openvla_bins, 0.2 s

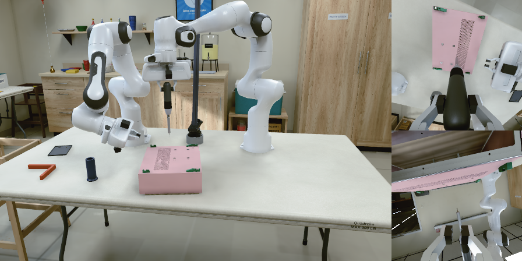R -257 26 1392, 94 31 15, 1 -47 89, 12. L -119 -176 1330, 2 96 27, -98 7 -17, 32. Camera 617, -1 -96 -29

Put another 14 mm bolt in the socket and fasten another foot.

103 129 138 142 137 152 39 148 132 150 128 128 128 1
